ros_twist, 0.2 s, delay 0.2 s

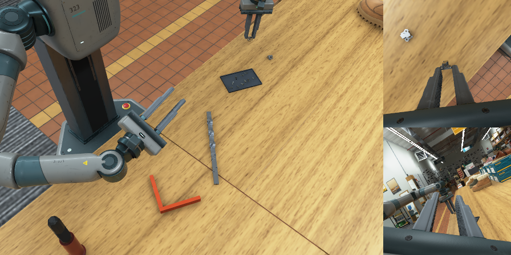R 594 -89 296, -4 99 16, 79 13 -60, 34. L 446 550 65, -3 -5 -100, -69 -72 5, 21. Base. Camera 1058 -569 1020, -39 47 -79, 76 65 0

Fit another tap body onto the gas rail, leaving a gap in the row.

right_twist: {linear: {x: -0.047, y: 0.205, z: -0.095}, angular: {x: -0.21, y: -1.21, z: 0.36}}
right_gripper: {position: 0.034}
left_twist: {linear: {x: 0.039, y: -0.231, z: 0.053}, angular: {x: -0.56, y: 0.25, z: -0.34}}
left_gripper: {position: 0.000}
cmd_vel: {linear: {x: 0.000, y: 0.000}, angular: {z: 0.00}}
